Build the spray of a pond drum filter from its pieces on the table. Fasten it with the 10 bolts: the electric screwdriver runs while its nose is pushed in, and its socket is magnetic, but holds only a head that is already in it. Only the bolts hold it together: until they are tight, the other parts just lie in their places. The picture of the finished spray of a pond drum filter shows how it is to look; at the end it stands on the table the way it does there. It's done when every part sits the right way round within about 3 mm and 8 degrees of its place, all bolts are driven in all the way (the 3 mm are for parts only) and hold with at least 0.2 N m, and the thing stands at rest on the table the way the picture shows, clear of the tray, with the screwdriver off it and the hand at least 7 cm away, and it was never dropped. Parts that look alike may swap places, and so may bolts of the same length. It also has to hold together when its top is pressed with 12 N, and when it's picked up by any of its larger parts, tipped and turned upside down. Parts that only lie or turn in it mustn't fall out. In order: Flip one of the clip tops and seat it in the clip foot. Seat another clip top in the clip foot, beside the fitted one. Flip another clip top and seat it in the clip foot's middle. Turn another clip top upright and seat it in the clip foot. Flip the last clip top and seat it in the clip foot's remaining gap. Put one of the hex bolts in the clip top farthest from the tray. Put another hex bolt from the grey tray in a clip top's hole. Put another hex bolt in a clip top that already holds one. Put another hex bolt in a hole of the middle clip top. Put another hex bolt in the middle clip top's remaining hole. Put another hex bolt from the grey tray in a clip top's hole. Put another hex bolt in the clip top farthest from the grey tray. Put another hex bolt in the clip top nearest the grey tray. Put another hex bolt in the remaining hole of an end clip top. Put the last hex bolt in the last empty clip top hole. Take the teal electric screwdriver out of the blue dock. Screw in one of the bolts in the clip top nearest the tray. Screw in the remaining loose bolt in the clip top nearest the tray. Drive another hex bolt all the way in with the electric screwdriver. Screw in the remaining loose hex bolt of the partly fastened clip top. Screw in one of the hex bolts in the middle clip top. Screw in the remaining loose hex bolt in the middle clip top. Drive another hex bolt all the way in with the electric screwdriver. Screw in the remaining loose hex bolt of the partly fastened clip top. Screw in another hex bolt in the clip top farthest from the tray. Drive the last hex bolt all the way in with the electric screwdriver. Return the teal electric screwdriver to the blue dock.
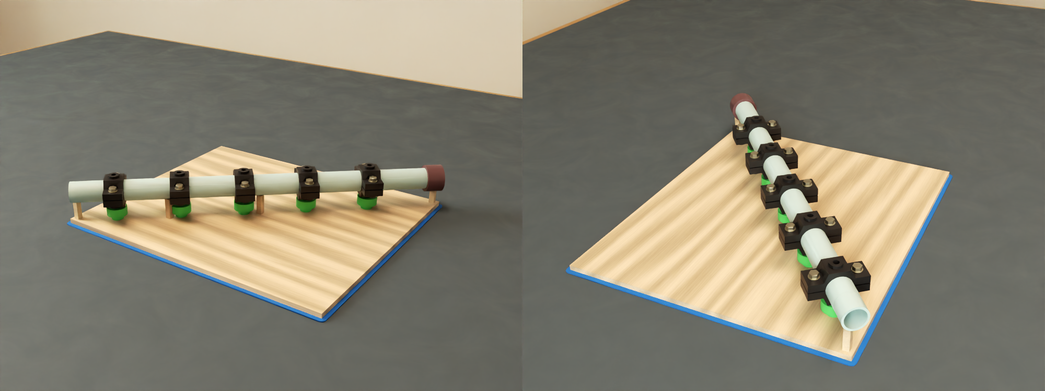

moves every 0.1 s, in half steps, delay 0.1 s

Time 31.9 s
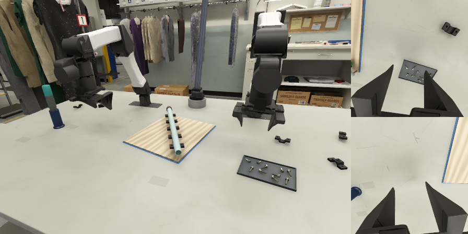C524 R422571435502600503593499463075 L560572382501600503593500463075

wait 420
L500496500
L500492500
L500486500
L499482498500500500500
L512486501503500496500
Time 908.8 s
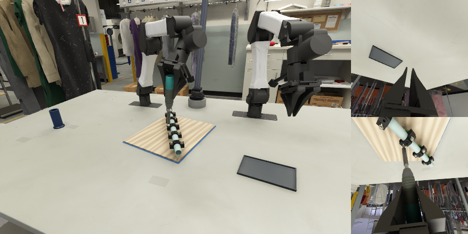C524 R495552411463574444588508454030 L591568389501592462600498498012

R498478496
R497478495
R497478493
R497480493
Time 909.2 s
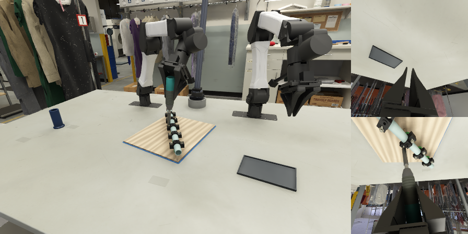C524 R495553412463574443588508454030 L592568389501592462600498498012

R500480496
hold
hold
hold
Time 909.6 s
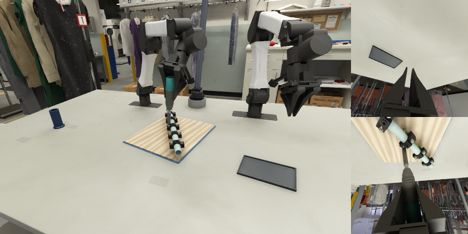C524 R495554412463574443588508454030 L592568389501592462600498498012

hold
hold
hold
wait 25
R497480495490502498500
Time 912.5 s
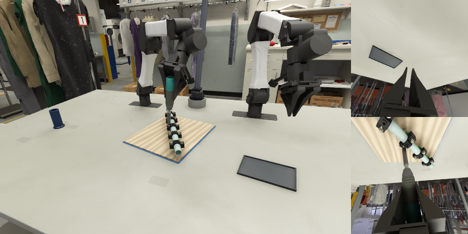C524 R495554412463574443588508454030 L592568389501592462600498498012

R495478498485502496500
R496478502481502493500
R492478502481502491500
R492480502482502491500
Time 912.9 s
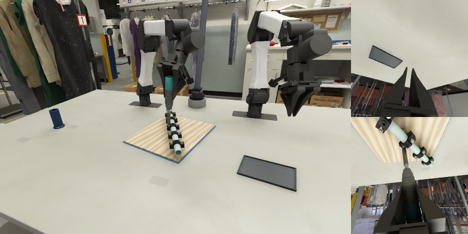C524 R494553413465572440588504453030 L592568389501592462600498498012

R496480502482502491500
R497482504483502492500
R496482502485502492500
R494482501486502493500
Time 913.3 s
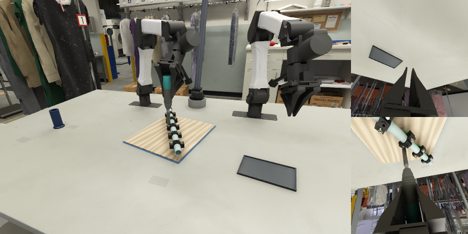C524 R493553415468569436588497453030 L591568389501592462600498498012

R498482501486502493500
R495482498
hold
hold
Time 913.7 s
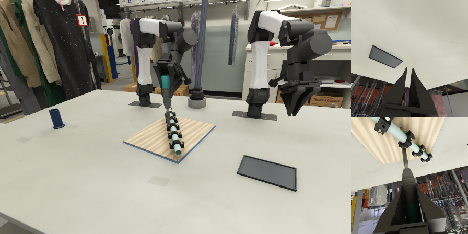C524 R492553416469568434588493452030 L591568389501592462600498498012

hold
hold
hold
hold
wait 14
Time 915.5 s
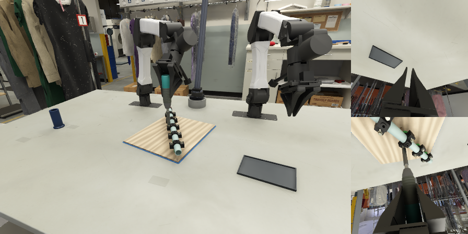C524 R492553416469568434588493452030 L592568389501592462600498498012

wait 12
R498478492
R495476489
R498474492
R500476496
R501478497
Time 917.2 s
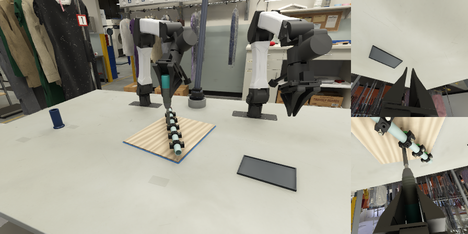C524 R492553416469568434588493452030 L592568389501592462600498498012

R496478497
hold
R499480494
hold
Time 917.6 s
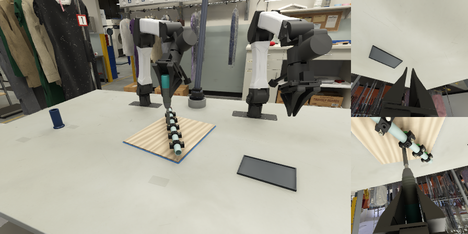C524 R492553416469568434588493452030 L592568389501592462600498498012

R498482492
R498484492
hold
hold
hold
